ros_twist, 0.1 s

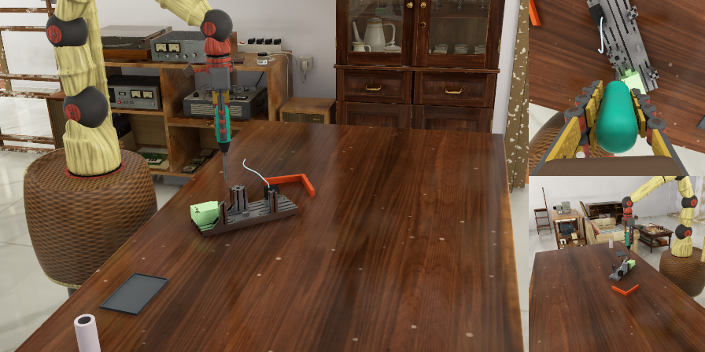R 481 -49 260, -1 0 -100, 37 -93 0, 36. Base. Camera 1085 -1554 809, -29 87 -39, 95 29 -4

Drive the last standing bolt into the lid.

twist: {linear: {x: -0.024, y: -0.024, z: -0.017}, angular: {x: 0.00, y: 0.01, z: -1.20}}
gripper: {position: 0.026}
cmd_vel: {linear: {x: 0.000, y: 0.000}, angular: {z: 0.00}}
